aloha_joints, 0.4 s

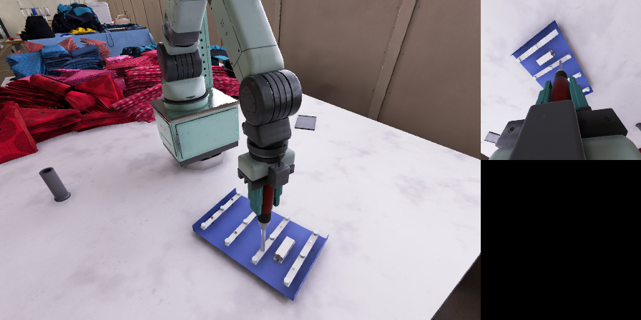R joints 6 40 0 98 0 42 -3, 506 -82 198, 0 0 -100, -5 -100 0, 35. Camera 772 -308 553, -69 44 -58, 56 83 -3
[0.106, 0.697, 0.004, 1.708, -0.001, 0.739, -0.046, 0.37]

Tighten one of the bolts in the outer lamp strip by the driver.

[0.067, 0.768, 0.002, 1.488, -0.001, 0.886, -0.009, 0.26]
